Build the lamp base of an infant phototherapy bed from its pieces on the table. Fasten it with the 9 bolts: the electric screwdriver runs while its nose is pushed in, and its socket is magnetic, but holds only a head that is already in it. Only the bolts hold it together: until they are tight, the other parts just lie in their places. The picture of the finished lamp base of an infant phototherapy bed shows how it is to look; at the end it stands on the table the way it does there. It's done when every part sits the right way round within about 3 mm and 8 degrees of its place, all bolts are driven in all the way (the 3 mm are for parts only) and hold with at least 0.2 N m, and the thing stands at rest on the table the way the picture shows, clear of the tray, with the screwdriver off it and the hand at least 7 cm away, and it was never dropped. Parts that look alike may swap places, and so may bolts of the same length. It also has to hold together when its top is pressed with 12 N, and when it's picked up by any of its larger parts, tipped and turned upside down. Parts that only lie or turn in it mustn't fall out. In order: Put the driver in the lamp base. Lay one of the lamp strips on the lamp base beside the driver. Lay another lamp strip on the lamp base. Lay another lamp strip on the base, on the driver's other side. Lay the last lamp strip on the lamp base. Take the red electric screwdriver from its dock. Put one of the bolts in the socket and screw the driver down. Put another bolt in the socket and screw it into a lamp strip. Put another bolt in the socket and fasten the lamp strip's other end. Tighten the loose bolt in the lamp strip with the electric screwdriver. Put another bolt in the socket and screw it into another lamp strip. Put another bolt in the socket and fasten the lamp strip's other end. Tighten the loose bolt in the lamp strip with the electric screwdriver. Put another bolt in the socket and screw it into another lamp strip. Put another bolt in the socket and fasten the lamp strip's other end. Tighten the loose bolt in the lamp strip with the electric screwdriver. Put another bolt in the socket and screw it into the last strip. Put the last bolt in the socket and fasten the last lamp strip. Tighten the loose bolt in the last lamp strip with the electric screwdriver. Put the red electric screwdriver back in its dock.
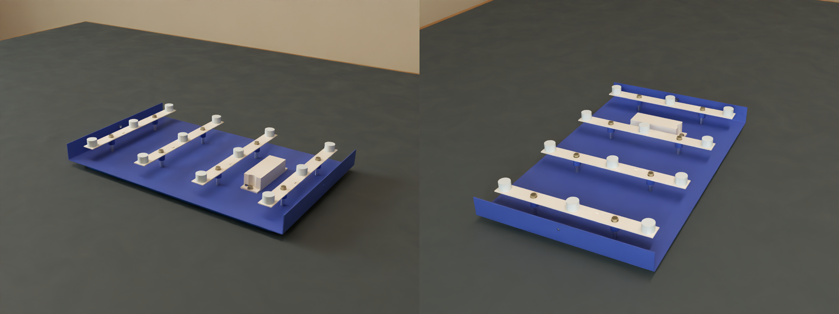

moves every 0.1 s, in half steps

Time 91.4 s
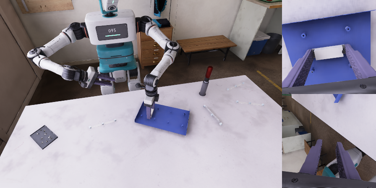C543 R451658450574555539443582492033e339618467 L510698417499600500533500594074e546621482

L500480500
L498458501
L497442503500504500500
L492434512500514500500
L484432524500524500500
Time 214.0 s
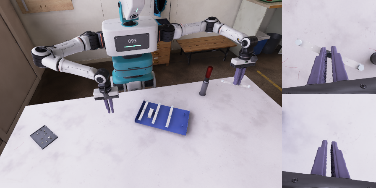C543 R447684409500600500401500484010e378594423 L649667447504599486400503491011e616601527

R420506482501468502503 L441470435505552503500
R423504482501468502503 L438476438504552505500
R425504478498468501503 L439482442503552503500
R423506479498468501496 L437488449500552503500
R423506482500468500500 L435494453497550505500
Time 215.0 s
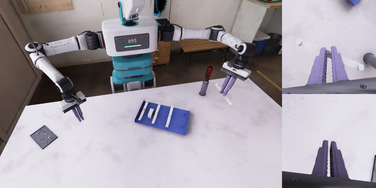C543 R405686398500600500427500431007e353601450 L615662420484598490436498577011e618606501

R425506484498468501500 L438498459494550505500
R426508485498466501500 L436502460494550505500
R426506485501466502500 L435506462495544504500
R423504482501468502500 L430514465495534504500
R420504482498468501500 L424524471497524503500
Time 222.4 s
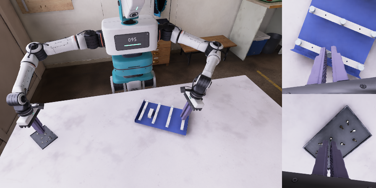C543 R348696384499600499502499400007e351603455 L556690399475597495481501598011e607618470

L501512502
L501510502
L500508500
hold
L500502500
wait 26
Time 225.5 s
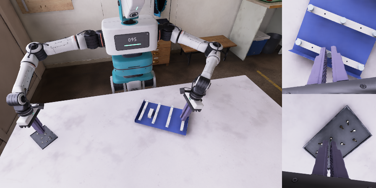C543 R348696384499600499502499400007e351603455 L556692399476597494482501598011e607618470

hold
hold
hold
hold
hold
hold
hold
hold
hold
hold
hold
hold
hold
hold
hold
hold
hold
hold
L500502500500500500514
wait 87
L500492500
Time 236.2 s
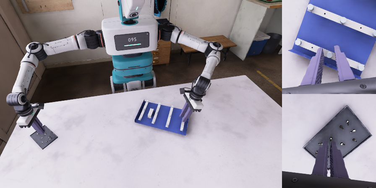C543 R348696384499600499502499400007e351603455 L556692399476597494482501598025e607619470

L500480500500500500506
L500464500500498500500
L503450500500496500508
L514448504503488500500
L525454507507478502506
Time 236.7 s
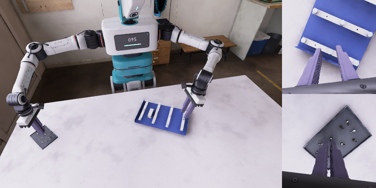C543 R348696384499600499502499400007e351603455 L558682400476597494477501597033e608615471

L536464511510466502500
L546476516511456504505
L553482518511450504500
L554484516513448502506
L556484515513448502500
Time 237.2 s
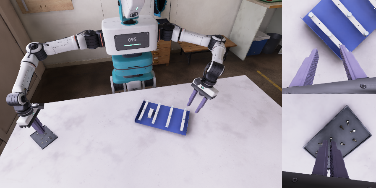C543 R348696384499600499502499400007e351603455 L569675404475597493443491582050e612611479

L556482515511448504505
L556482515511450504500
L556486515513450502506
L556486515514448504500
L557484517512448505505
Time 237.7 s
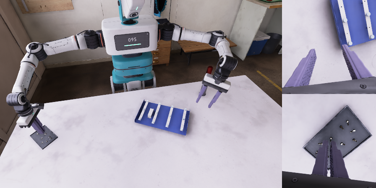C543 R348696384499600499502499400007e351603455 L586670408476597493409480537061e615609488

L557486517513450502500
L555488518513450502504
L554486519513448502500
L555484521513448502500
L552484523511450504500
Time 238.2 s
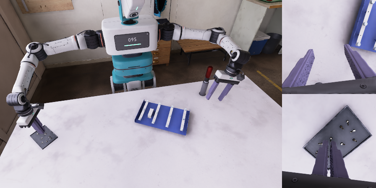C543 R348696384499600499502499400007e351603455 L602666414476597492404475486070e617606495

L547484523511450504500
L541484528514448504500
L536486532512448505500
L536486535511450504500
L534486536512450505500
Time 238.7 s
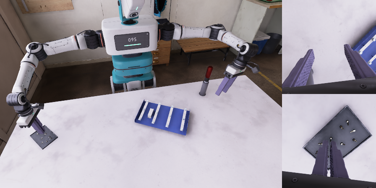C543 R348696384499600499502499400007e351603455 L614662423476597491424476439070e618604503

L533488538512450505500
L533488538514448504500
L533486538512448505500
L534484536512450505500
L534484536512450505500
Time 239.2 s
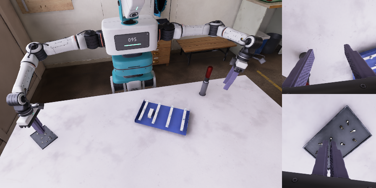C543 R348696384499600499502499400007e351603455 L623658433476596490465482408070e618602511

L533484538512448505500
L534486539512448505500
L534486536512450505500
L533486535514450504500
L532486536513450502500
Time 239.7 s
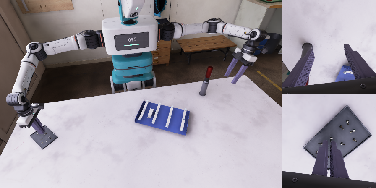C543 R348696384499600499502499400007e351603455 L632653444476596490515493401070e617601518

L517486541511458504500
L498488547508466503500e493500541
L474492552504478502500
L452496561503488500500
L441498560e475494572
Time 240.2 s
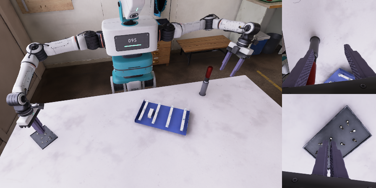C543 R348696384499600499502499400007e350604456 L629651458477597489542500409070e614598533

Re502492496 L440500553
L452500539e480500547
L468500528
L483502514
hold
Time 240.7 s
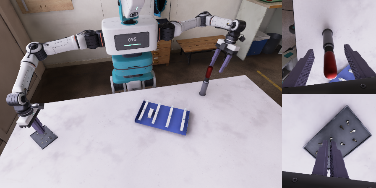C543 R348696384499600499502499400007e351603455 L618651468477597489543500409070e608598545

hold
hold
L500500500
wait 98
L497502500
R499502498 L492508499
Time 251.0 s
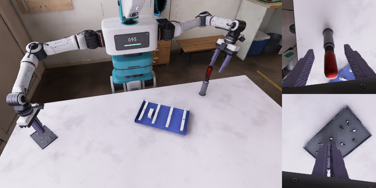C543 R348696384499600499502499400007e351603455 L617651468477597489542500409070e608598545

R499506498500502500500 L483516496
R500512497 L472524490
R500516497 L467532486
R499518498 L464534486
R497516500 L465530488500500503500
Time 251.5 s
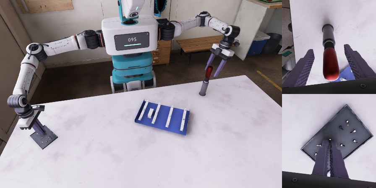C543 R348699384499600500501500400007e351604454 L610658465477597489542500409070e608598545

R498512501 L471526488
R500508500500500500494 L478520490500500500460
R502506499 L486512493500500500460
L493506495500500500460
hold
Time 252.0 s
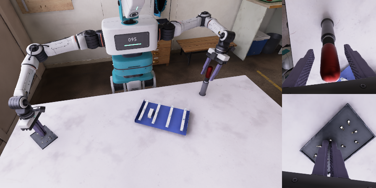C543 R348701384499600500501500400006e352604453 L604663462476597490542501409070e609597544

hold
L498500501500500500460
L498500501500500500490
L498500501500500500490
L498500501500500500490
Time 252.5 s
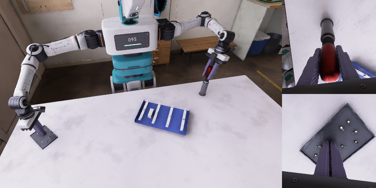C543 R348701384499600500501500400002e352604453 L604663462476597489542500409034e609597544

hold
hold
hold
hold
hold
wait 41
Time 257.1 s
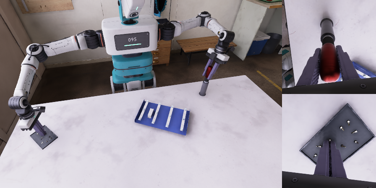C543 R348701384499600500501500400002e352604453 L604663462477597489542500409034e608597544

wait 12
R500502500 L498498501
R500496500 L498490501
R500486500 L498476501
R500472500 L503456500e503508495
R503466500 L505440496
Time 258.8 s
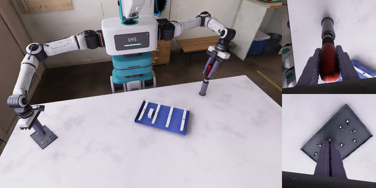C543 R348698384499600499501499400002e351604454 L604658463476597490542501409034e609598544

R516466500500502494500 L503432497
R531472499501502492500 L499430498
R550482499499500487500 L497428500
R565490499500500482500 L495430497
R574496499499502477500 L484440490500502500500
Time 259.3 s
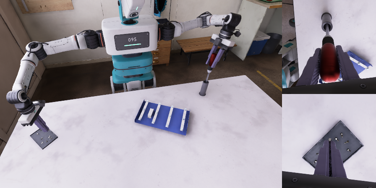C543 R357691384507600499500499400002e350603456 L605640462477597489542500409034e611598540

R577498500497502476500 L469452482500504500500
R578498501497502476500 L450470470500506500500
R579496503499502477500 L432486459500510500500
R582494503499502477500 L418496452500512500500
R584494501499502477500 L413500449498510501500
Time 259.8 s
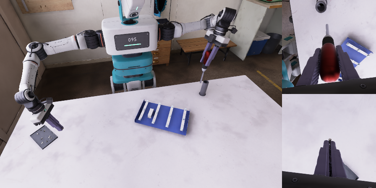C543 R381690384530595497498498400002e350604457 L589632453477597491535500406034e616599525

R581496501497502476500 L413500449498510501500
R579496503497502476500 L414498450501512502500
R578496501499502477500 L414498447500512500500
R579494500499500477500 L413498446498510501500e494498402
R581494498499500477500 L414498447498510501500
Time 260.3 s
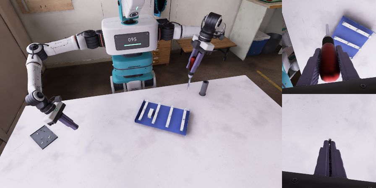C543 R404688385550586496496497400002e351604456 L565632438476597494525501403034e618600498

R581496498497502476500 L417498450498512501500
R578496501497502476500 L417500450498512501500e471496403
R576492502499502477500 L416498449498510501500
R578492501497502479500 L416498449498510501500
R579492503499502477500 L416502449500510500500
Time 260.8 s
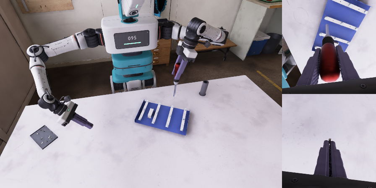C543 R426687385568573493494497400002e353606452 L541632423475597497515501401034e609600470

R579492503499500477500 L416502449500512500500e446490420
R578492501499500477500e511516480 L417500448498512501500
R578490501499502477500 L417496448498510501500
R578490498499502477500 L417496448497510500500
R578496501499500477500 L417498448496510501500
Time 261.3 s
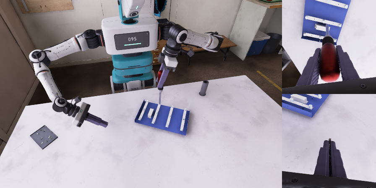C543 R449685386582557493492498400002e356611446 L518632408475597500504501400034e591596448

R575494498497500476500 L416496449497510503500
R575494498499502477500 L416500449498512501500
R575494501499502477500e523534477 L416502449498512501500
R576492502499502477500 L417500450498510501500
R574492502499502477500 L422500454498510501500
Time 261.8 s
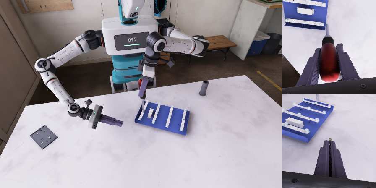C543 R470683386592538491491499400002e363621440 L494633394475597503493501400034e567594435

R568492502499500480500 L436502460497508503500
R558494503498500483500 L452508470497506503500
R543494500499502487500 L471510482
R526496499501502492500 L486508493
R513498499 L496504498
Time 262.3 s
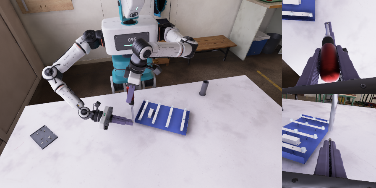C543 R484681386597524491490500400002e369631437 L482635387474596503488500401034e555593431

hold
L502498499
hold
hold
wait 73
L500500500
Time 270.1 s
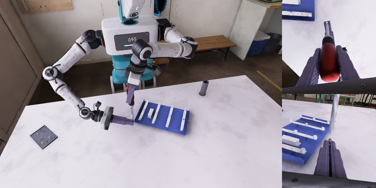C543 R485681386597523491490500400002e370631437 L482635387474596503488500401034e555593431

L500502500
L502506499
L503510500
L503512500
L503512500
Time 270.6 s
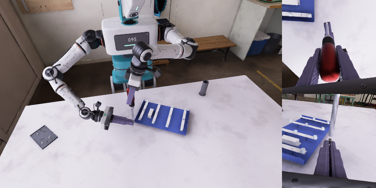C543 R485681386597524491490500400002e370631437 L482638387474596503488500401034e555595431

L503510500
L501508502
R500498500
L500502500
L500502500
